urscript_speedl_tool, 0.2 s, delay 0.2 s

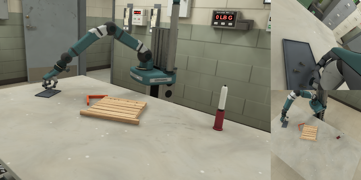R -535 487 1495, -2 100 1, -90 -1 -44, 0, tips 18 40 105, 19 53 107, 6 45 63. Base. Camera 501, 2 29 96, 100 -6 0

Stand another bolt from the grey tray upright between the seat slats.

speedl(in_tool([0.040, -0.015, -0.091, -0.02, 0.00, -0.09]), a=5)
rq_move(255)
set_thumb([0.000, -0.005, 0.003])
set_index([-0.002, 0.005, 0.003])
set_middle([0.000, 0.000, 0.000])
set_base([0.000, 0.000, 0.00])
